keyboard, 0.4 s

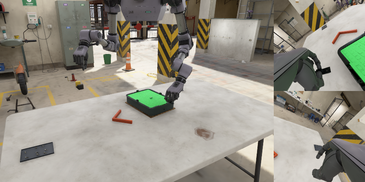R -339 321 1228, -1 100 -9, -17 -9 -98, 18, tips 15 23 124, 22 69 125, 5 44 74, -11 40 66, -27 38 60. L 209 525 1138, -5 100 -5, 72 7 69, 0, tips 16 -37 108, 22 -55 109, 5 -44 67, -12 -42 59, -27 -39 53. Base. Camera 641, 0 37 93, 100 1 0

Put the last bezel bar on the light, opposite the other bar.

L> a8 f5 w16 e16
